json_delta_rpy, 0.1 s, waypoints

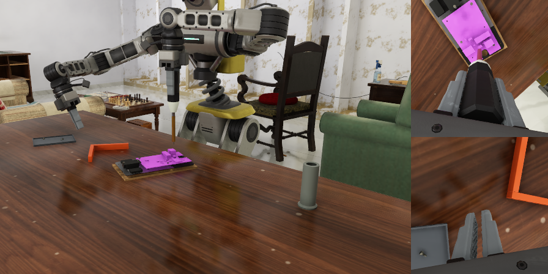R 463 -233 833, -16 37 -91, 22 92 34, 8. L 371 165 1001, 0 0 -100, -91 -42 0, 34. Base. Camera 1193 1008 1194, -73 -63 -28, -66 75 2

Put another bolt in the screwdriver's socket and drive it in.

{"right": {"position": {"x": 25.7, "y": -79.4, "z": -16.7}, "rotation": {"roll": -18.8, "pitch": -8.9, "yaw": 24.5}, "grip": 0.08}, "left": {"position": {"x": -4.3, "y": 37.9, "z": -29.0}, "rotation": {"roll": 0.3, "pitch": 0.1, "yaw": -0.8}, "grip": 0.01}}
